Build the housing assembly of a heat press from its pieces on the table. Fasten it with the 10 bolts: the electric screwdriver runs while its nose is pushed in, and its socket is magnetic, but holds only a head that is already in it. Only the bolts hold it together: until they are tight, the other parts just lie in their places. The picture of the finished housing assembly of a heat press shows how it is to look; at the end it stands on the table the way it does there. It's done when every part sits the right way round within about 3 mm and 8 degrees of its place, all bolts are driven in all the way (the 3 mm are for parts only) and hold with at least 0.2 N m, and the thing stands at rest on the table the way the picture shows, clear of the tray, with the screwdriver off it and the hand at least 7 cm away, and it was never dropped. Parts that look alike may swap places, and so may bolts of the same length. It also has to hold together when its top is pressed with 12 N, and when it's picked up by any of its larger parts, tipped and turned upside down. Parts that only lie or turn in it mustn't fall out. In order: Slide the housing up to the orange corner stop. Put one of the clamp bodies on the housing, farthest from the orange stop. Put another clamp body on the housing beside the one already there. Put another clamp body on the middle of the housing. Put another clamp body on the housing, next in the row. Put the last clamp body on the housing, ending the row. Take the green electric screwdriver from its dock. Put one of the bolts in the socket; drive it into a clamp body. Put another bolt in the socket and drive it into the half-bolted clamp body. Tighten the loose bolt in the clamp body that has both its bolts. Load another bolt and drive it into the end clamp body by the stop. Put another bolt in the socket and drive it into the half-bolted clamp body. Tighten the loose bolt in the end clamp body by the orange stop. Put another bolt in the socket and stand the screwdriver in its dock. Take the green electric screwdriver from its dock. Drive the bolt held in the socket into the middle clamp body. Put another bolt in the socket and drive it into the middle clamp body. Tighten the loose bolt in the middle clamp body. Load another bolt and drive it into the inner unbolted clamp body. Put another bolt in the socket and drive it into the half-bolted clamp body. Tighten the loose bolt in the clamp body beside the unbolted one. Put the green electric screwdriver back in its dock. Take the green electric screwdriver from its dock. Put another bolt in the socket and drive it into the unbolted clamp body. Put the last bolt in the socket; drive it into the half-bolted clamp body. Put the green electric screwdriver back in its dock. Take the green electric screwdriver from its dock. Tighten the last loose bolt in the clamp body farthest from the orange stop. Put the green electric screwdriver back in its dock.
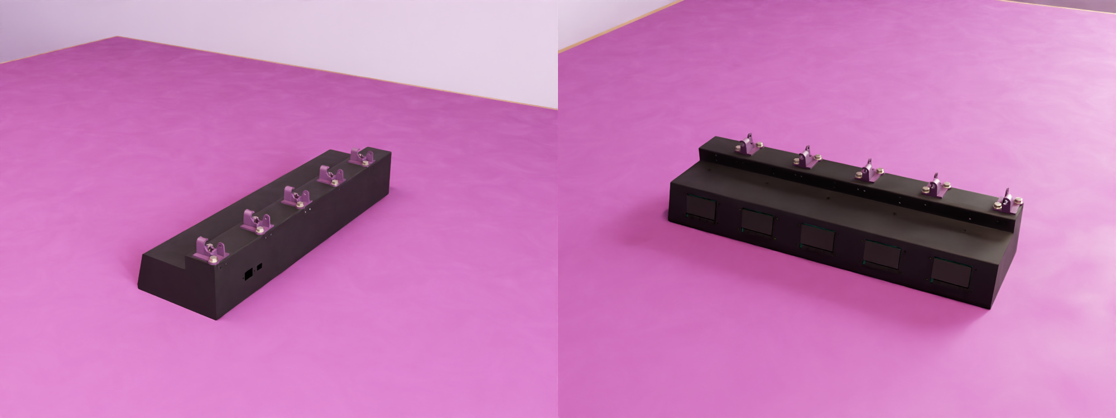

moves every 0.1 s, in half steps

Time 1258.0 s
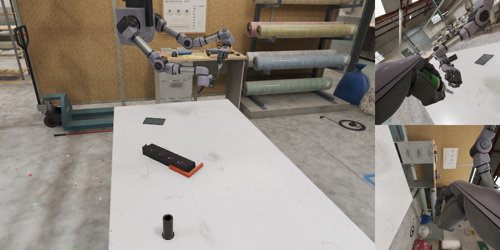C527 R555658714572559538473473593000t515541608i521550610m505543570r489541562l473538556e456616701 L565620741486594469531534589028t514475624i522433625m505432625r488457556l472460551e507594798

R476512467501524525500 L504530541511484499500i500516495m499516493
R474510469501524525500 L508530542510484498500t503470490i500516495m499516494
R476510470500524524500 L509530543510484498500t503471490i500515495m499515493
R474512466500524524500 L509530543511484499500t503472491i500515496m499515494
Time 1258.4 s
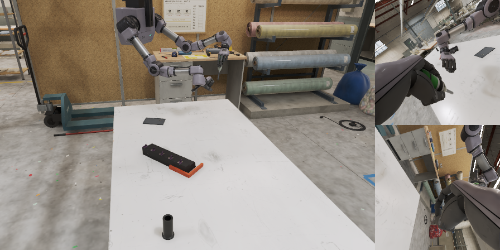C527 R549661706565572526496470595000t515541608i521550610m505543570r489541562l473538556e448623701 L566627751490596475520526594028t514475624i522433625m505432625r488457556l472460551e503602803

R474512463500524524500 L507530544511486499500i500515496m499515494
R477512466501524525500 L504528544511486499500t503471490i500516495m499515493
R480512468501524525500 L502526542513484498500t503472491i500515495m499515494
R481514464500524527500 L504528544513484498500t503473491i500515495m499514494
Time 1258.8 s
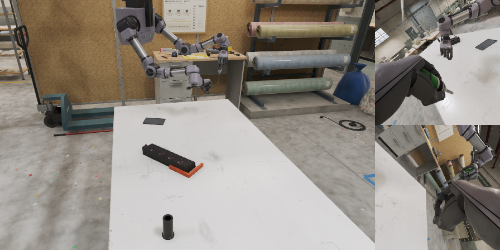C527 R543664698554583515519470594000t515541608i521550610m505543570r489541562l473538556e443626700 L568634761493598483509518598028t514475624i522433625m505432625r488457556l472460551e500609808

R481514464498524526500 L502530542511484499500t503472491i500515496m499515494
R477514466498524526500 L505528545511484499500t503471490i500515495
R476514467500524524500 L504528547511486499500i500515495m499515494
R477516466501524525500 L504530547511486499500i500515495m499515493
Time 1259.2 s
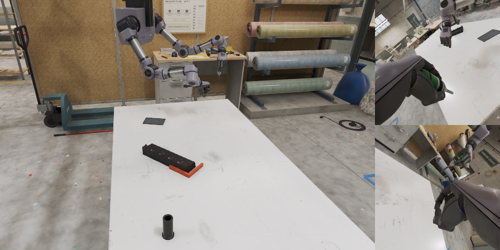C527 R538668690539592507541476588000t515541608i521550610m505543570r489541562l473538556e440628699 L568641771495599490498510600028t514475624i522433625m505432625r488457556l472460551e497614813

R477516466500524527500 L505530545513484498500i500515495m499515493
R478518467500524527500 L507530544513484498500t503470490i500516495m499516493
R478516467498524526500 L508532545513484498500i500516495m499516493
R477514466498524526500 L507532544511484499500t504469489i500516495m499516493
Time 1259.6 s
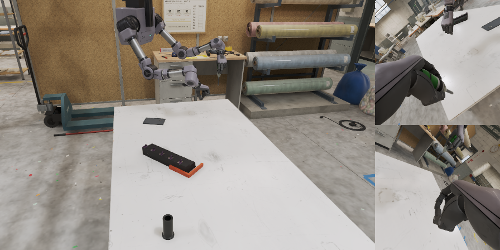C527 R532672683520598502560486579000t515541608i521550610m505543570r489541562l473538556e439628698 L569648781496600499486500599028t514475624i522433625m505432625r488457556l472460551e494617817

R478514467500522524500 L506530541510484498500i500516495m499516493
R480514471501520523500 L505526537510486498500t504470489i500516495m499516493
R485510475500518521500 L506520532508488500500i500516495m499516493
R489506482498514514500 L505512521506492500500i500516495m499516493
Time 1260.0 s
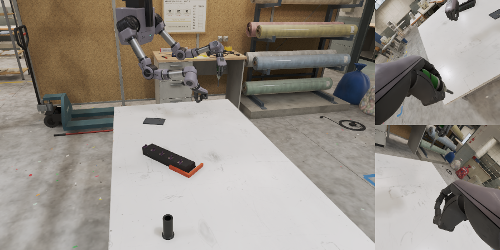C527 R527675676503600500573498568000t515541608i521550610m505543570r489541562l473538556e440627696 L570654789496600505475494597028t514475624i522433625m505432625r488457556l472460551e492620821

R494502489499508507500 L505506512504496498500t503469489i500516495m499516493
Li500517495m499516493
R500500497 Li500517495m499516493
L500498500i500516495m499516493
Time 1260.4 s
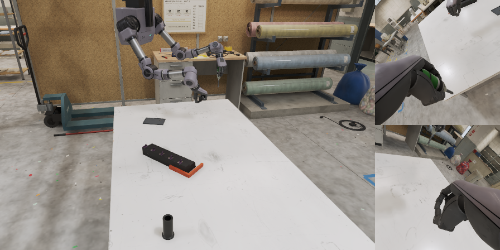C527 R525675675500600500575500566000t515541608i521550610m505543570r489541562l473538556e440627696 L571656791497600507474492596028t514475624i522433625m505432625r488457556l472460551e491620821

Lt504470490i500516495
Lt504471490i500516495m499516494
Li500516495m499516494
Lt503471490i500516495m499515494
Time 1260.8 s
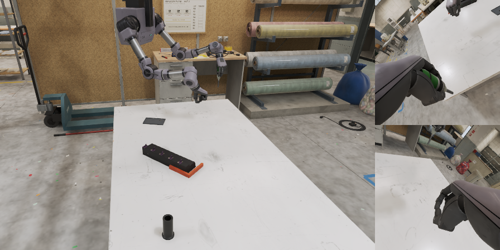C527 R526675674500600500575500566000t515541608i521550610m505543570r489541562l473538556e440627696 L571656791497600507474492596028t515475624i522433625m505432626r488457556l472460551e491620821

Li500516495m499515493 B501500498
Li500516495m499515493 B502498493
Li500516495m499515493 B504496485
R500498497 Li500516495m499515494 B507493476
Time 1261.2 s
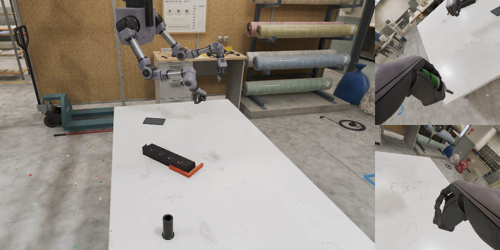C527 R523675670500600500577500563000t515541608i521550610m505543570r489541562l473538556e439627694 L572656785497600507477492597028t515475624i522433625m505432625r488457556l472460551e493620819

Li500516495m499516494 B509491468
Li500516495m499516494 B511489461
Li500516495m499516493 B513486454
L501498499i500516495m499515493 B515484447
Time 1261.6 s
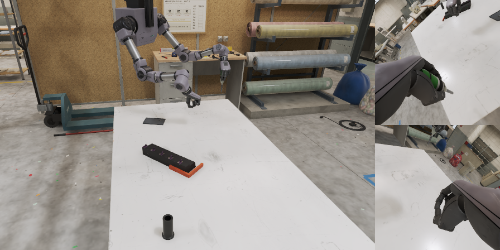C527 R512675649500600500585500553000t515541608i521550610m505543570r489541562l473538556e432627685 L575656757498600508489492599028t515475624i522433625m505432625r488457556l472460551e500620802

Li500516495m499515493 B517483441
Li500516495m499515493 B518482435
Li500516495m499515494 B519480431
Li500516495m499516494 B520478427
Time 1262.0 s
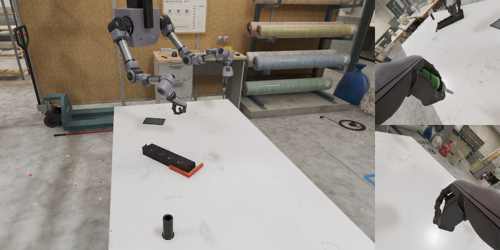C527 R489675620500600500594500535000t515541608i521550610m505543570r489541562l473538556e418627672 L572656713499600508509492599028t514475624i522433625m505432625r488457556l472460551e507620774

Li500516495m499516494 B521477424
Li500516495m499516494 B522476420
Li500516495m499515493 B522476419
Li500516495m499515493 B522476418
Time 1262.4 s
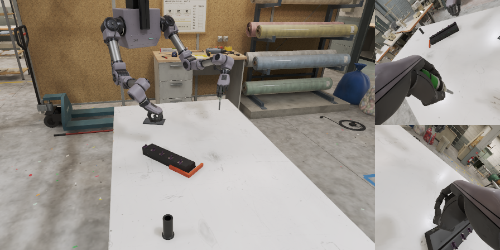C527 R453675591500600500599500511000t515541608i521550610m505543570r489541562l473538556e398627659 L557656662501600508533492594028t514475624i522433625m505432625r488457556l472460551e509620737

Li500516495m499515493 B522476418
Li500516495m499515494 B522476419
Li500516495m499516494 B523476418
Li500516495m499516494 B522477421
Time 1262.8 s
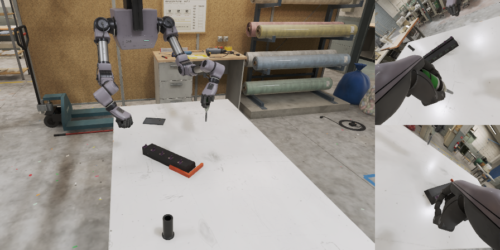C527 R412675572500600500599500487000t515541608i521550610m505543570r489541562l473538556e374627652 L530656615503600507555492583028t514475624i522433625m505432625r488457556l472460551e501620700

Li500516495m499516493 B521477423
Li500516495m499515493 B520478427
Li500516495m499515493 B519480432
Li500516495m499515493 B518482436
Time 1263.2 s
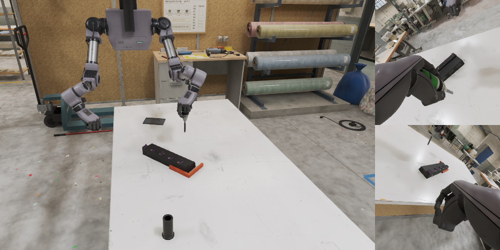C527 R372675564500600500594500466000t515541608i521550610m505543570r489541562l473538556e352627650 L496656581505600507571492569028t514475624i522433625m505432625r488457556l472460551e486620669

Li500516495m499515494 B515484444
Li500516495m499516494 B514486450
Li500516495m499516494 B512488456
Li500516495m499516494 B510490464
